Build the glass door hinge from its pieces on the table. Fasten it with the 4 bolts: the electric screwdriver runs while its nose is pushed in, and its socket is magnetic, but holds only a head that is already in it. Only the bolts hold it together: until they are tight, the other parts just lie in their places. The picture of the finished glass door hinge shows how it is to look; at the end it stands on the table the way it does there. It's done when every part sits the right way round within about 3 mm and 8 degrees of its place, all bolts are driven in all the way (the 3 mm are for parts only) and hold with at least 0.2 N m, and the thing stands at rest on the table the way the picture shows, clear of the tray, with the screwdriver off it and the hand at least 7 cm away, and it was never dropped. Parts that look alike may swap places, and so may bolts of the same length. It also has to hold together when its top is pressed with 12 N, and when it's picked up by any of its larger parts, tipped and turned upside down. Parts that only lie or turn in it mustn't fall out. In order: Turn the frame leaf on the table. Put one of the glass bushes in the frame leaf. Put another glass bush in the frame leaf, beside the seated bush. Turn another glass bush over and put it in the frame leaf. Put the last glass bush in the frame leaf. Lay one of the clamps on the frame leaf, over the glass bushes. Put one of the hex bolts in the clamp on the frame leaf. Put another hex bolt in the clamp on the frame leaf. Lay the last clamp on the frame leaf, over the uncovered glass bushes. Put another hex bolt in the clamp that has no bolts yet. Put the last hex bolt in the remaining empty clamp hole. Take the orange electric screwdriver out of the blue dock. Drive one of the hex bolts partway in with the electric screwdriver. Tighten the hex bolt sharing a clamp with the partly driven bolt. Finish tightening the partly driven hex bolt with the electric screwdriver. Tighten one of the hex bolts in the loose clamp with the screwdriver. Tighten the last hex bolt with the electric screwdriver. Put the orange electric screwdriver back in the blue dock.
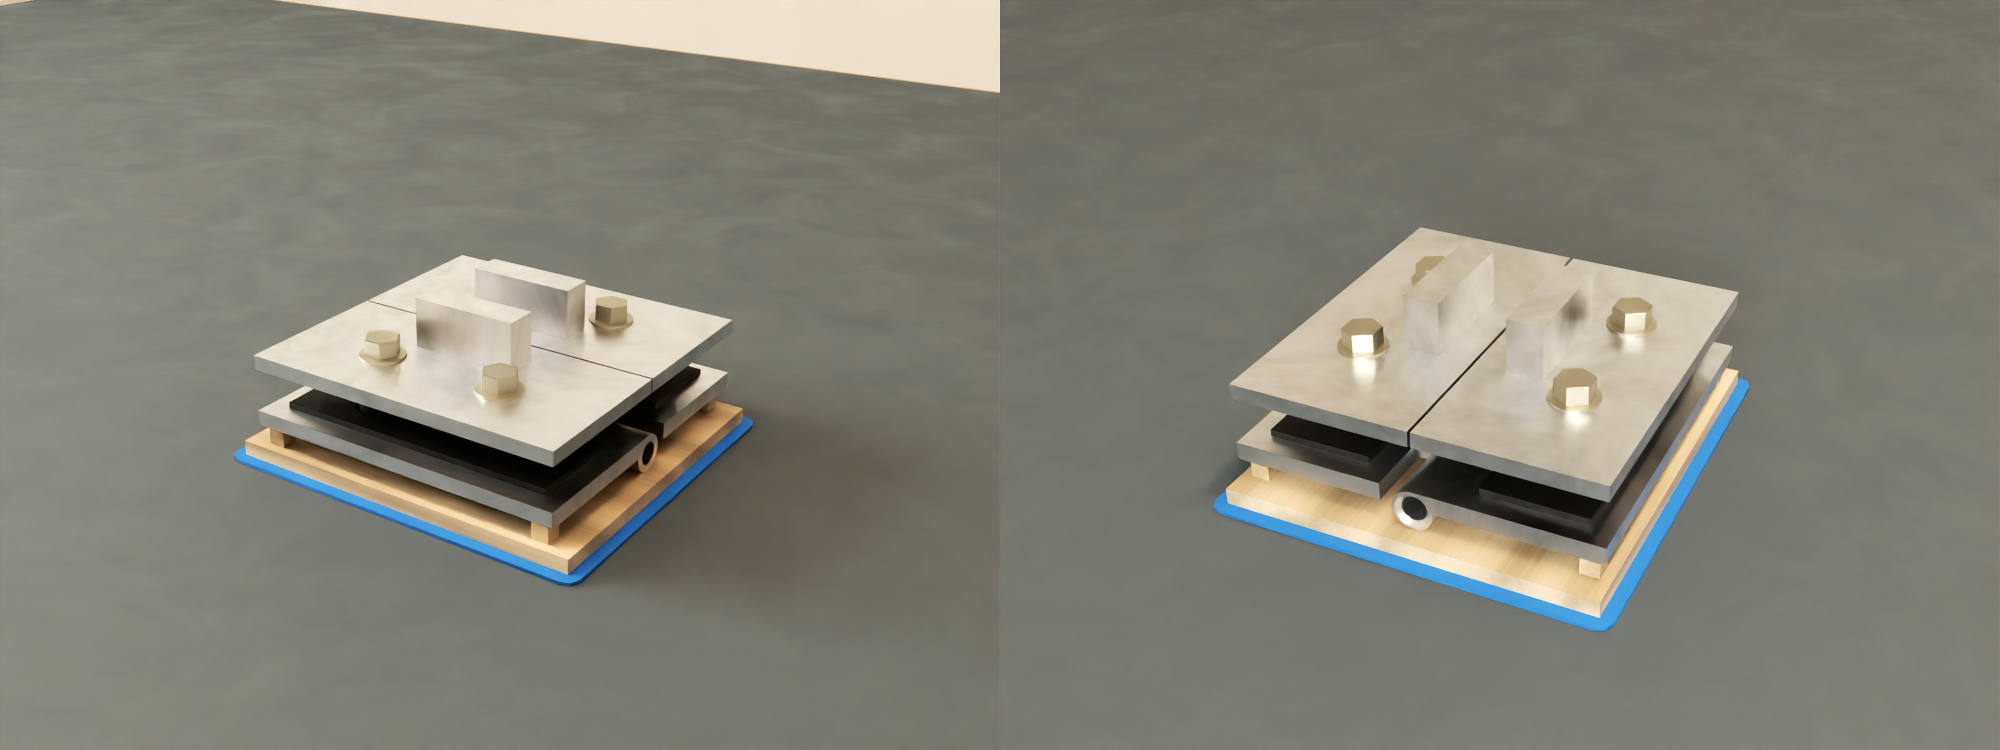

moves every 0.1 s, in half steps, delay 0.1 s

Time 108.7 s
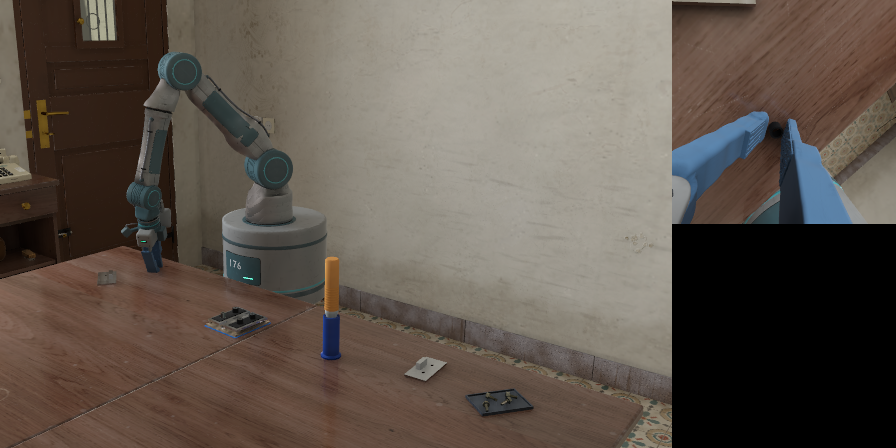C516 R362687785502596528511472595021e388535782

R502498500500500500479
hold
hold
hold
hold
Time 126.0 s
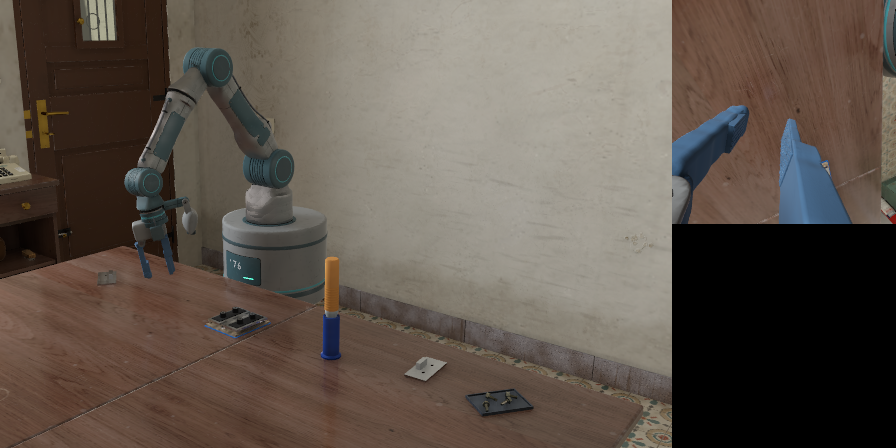C516 R387666715520598505595480523044e411531763

R460494530501538506500
R461494530499538506500
R457496531500538506500
R457494532500536506500
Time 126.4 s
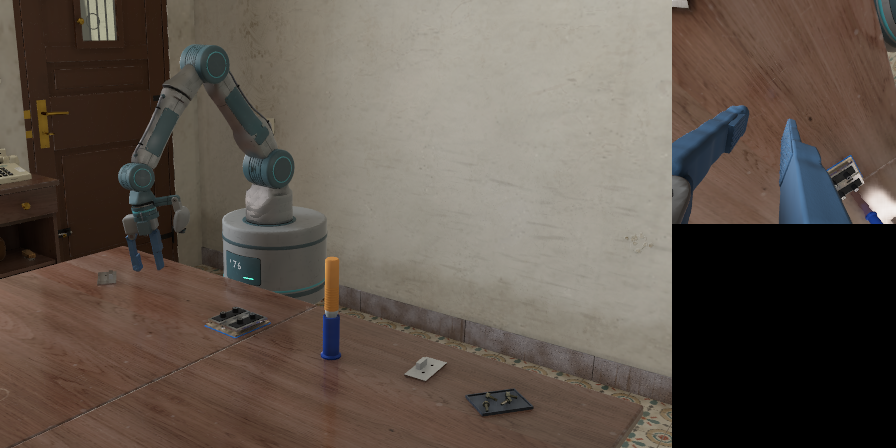C516 R377665722516599499598484492044e407528770

R460494533501536506500
R462492536503538506500
R462494537503538505500
R460496537502538506500
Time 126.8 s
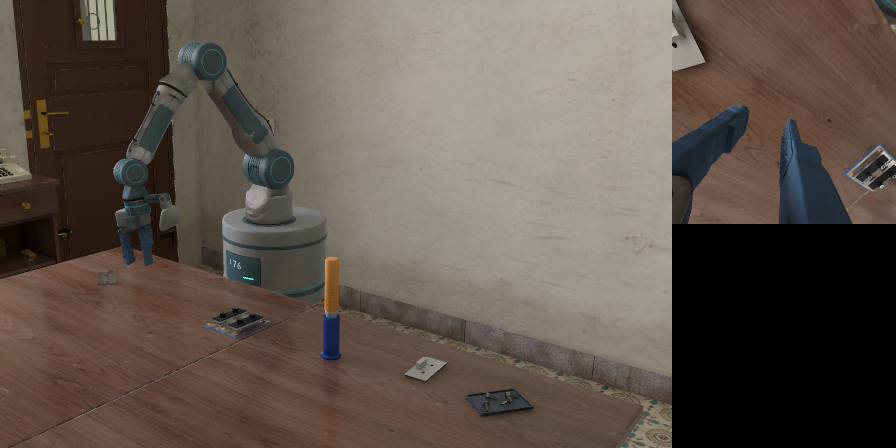C516 R369664728513599496594487468044e405527773

R457498538502538506500
R456498536503538505500
R456498536503536505500
R457498540503536505500
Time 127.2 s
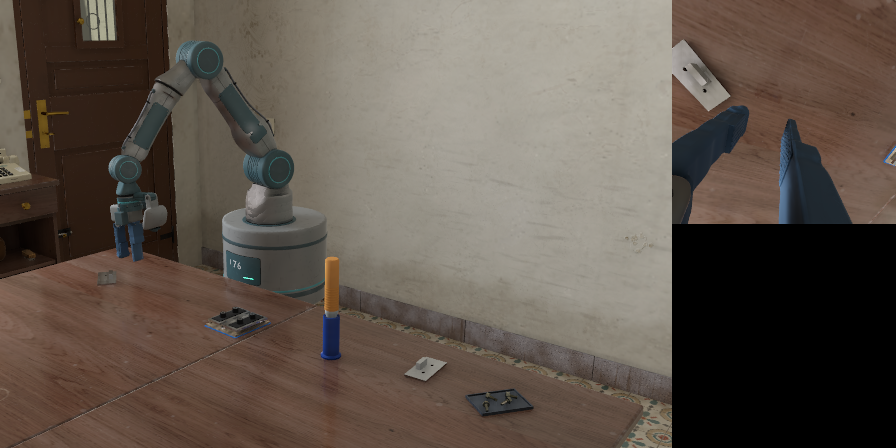C516 R359664736508600494581490442044e403527778

R459498541504538505500
R456500541504538504500
R453502541504538504500
R449506544505538504500
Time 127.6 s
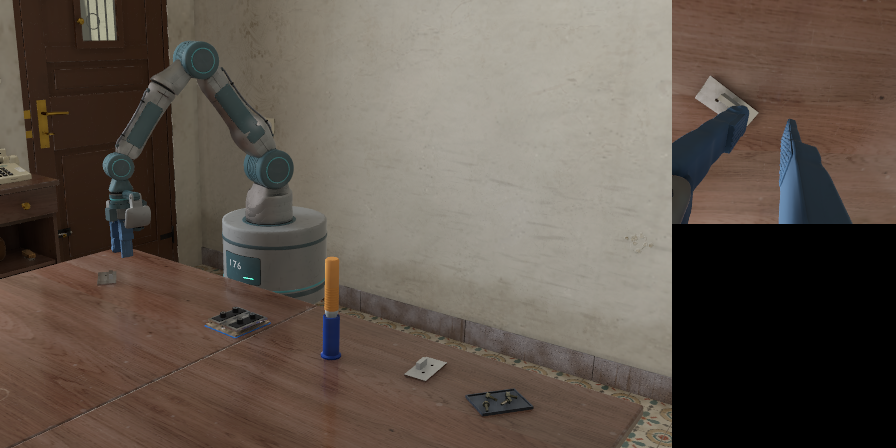C516 R350664745504600495562494422044e399527782

R448508544505536503500
R452518541505536503500
R461528537505532503500
R477534523504522502500
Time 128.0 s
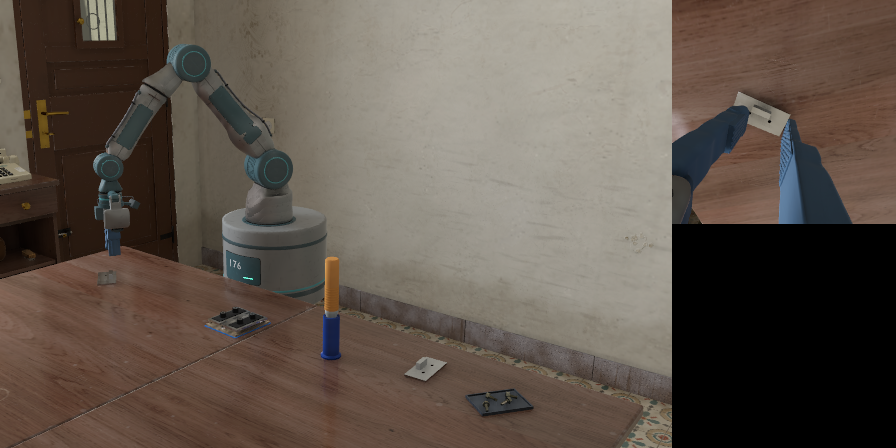C516 R339667754501600497539497408044e393530785

R492530510
R502518501501502503500
hold
hold
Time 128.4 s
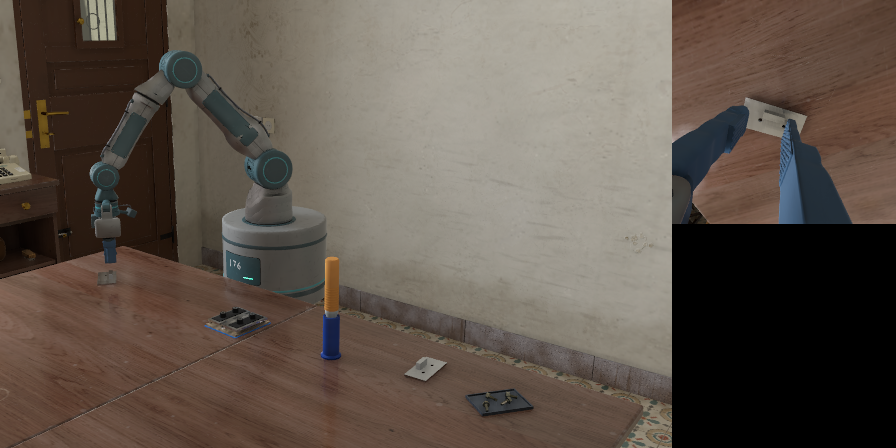C516 R335673757501600499529499404044e388534784

hold
hold
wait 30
R501506498
R500520494502502501500
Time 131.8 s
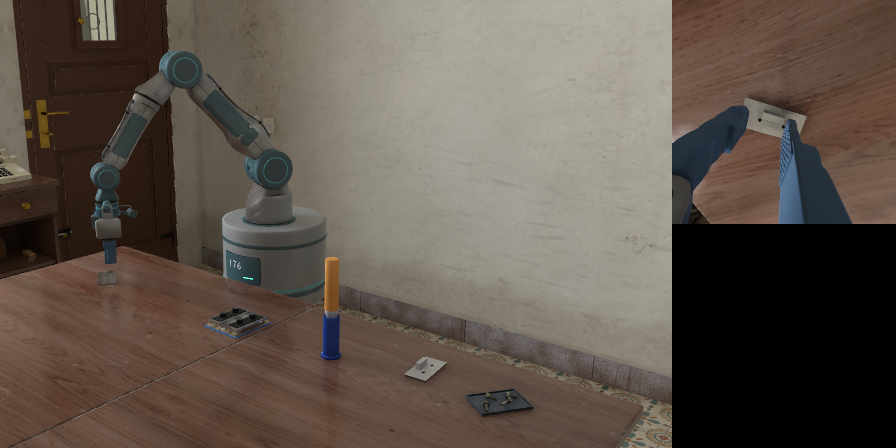C516 R335673757500600499529499404044e388534784

R499530491
R500534494
R501532498
R501526502
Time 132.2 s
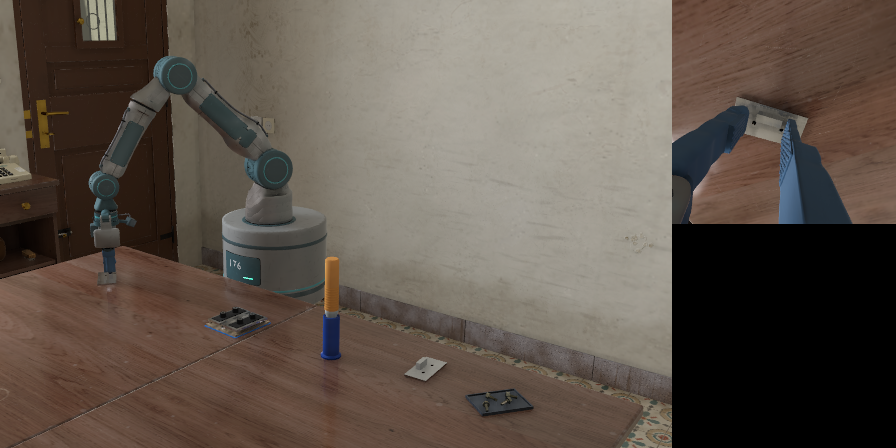C516 R335680755500600500528500404044e385538781

R499520502
R502518501
R502512501
hold
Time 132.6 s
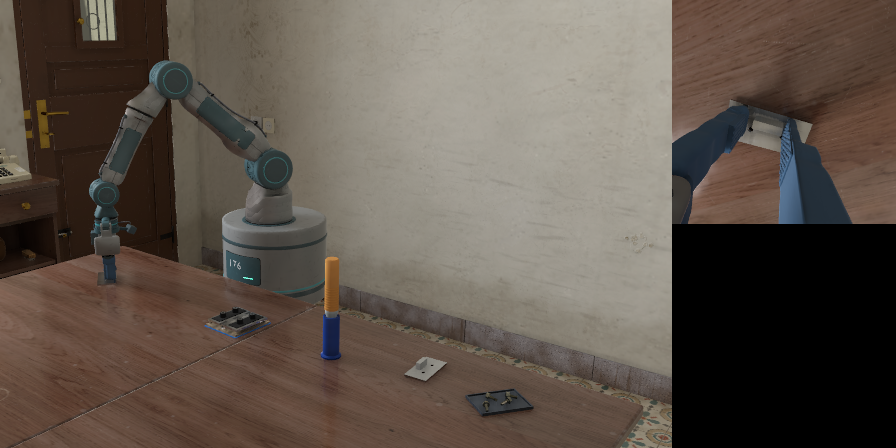C516 R335686756500600500528500404044e381542779

hold
R502498501500500500460
R502498501500500500460
R502498501500500500460
R502498501499500502460
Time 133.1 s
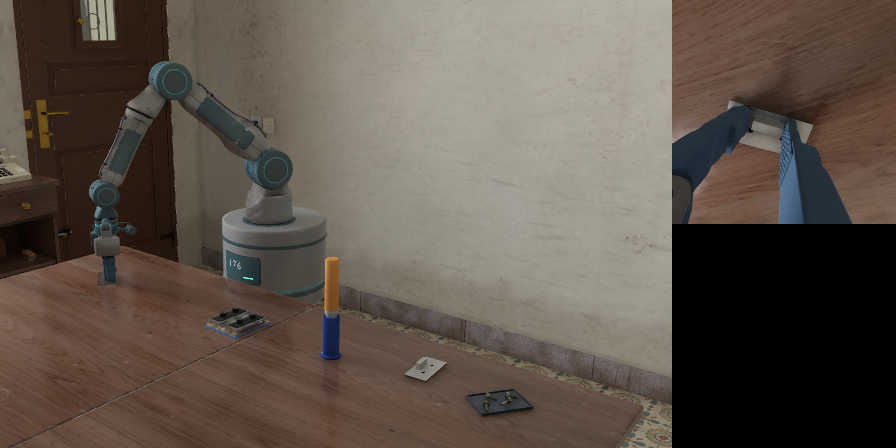C516 R334686756500600500528500404036e381542779

R502498499499500502490
R502498499502500501490
R502498499502500501490
hold
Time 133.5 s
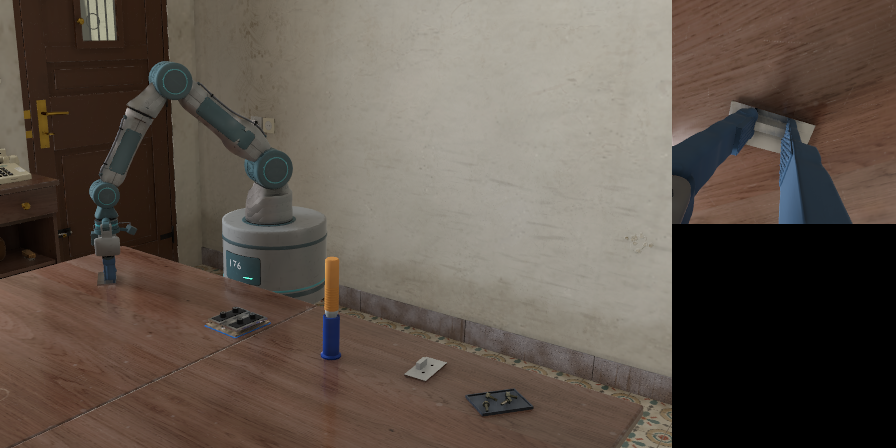C516 R334686756500600500528500404034e381542779

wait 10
R502498499
R502488499
R502472501
R509452497500504500500
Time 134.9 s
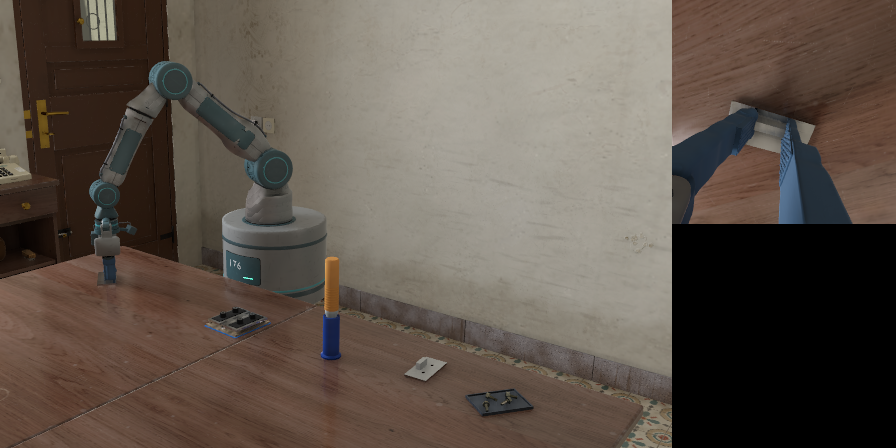C516 R334685756500600500528500404034e382541779

R523440486498508499500
R545444467499512498500
R564454447499516498500
R577464436499518498500
